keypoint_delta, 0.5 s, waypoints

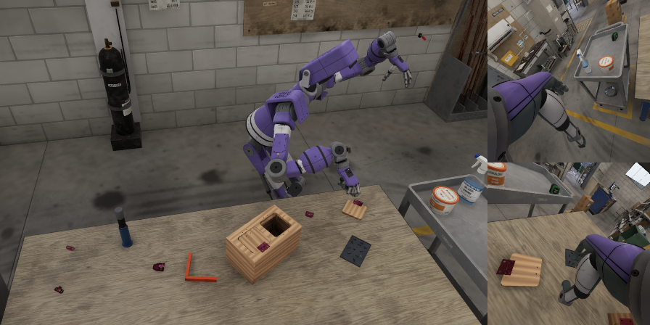R 532 1224 1253, -1 100 -2, 57 -1 -82, 31, tips 15 15 107, 16 79 108, 6 43 74, -10 40 66. L 829 906 1765, 1 100 1, -85 0 52, 96, tips 15 12 123, 21 -106 124, 4 -106 125, -13 -107 122. Base. Camera 1386, 2 64 77, 100 -3 0

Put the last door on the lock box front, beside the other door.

R592609570493501487522500518t500500500i499500500m500500500r500499501 L500500500500500500500500500 B500500500
